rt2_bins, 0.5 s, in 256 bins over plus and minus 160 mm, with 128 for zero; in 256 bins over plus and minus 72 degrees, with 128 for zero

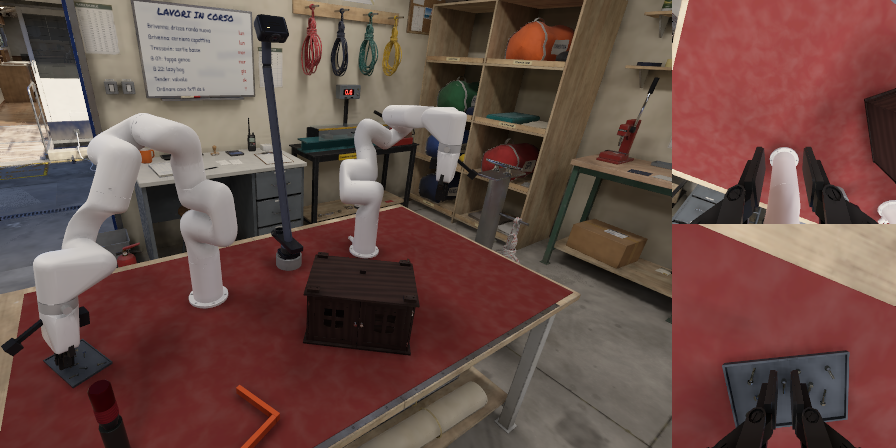R 192 -719 45, 1 -15 -99, -94 -33 4, 13. L 299 470 330, 0 0 -100, 50 -87 0, 40. Camera 1110 -556 762, -74 52 -42, 55 83 5

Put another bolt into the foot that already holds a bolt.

0 128 128 125 128 128 128 226 128 128 128 128 128 128 142
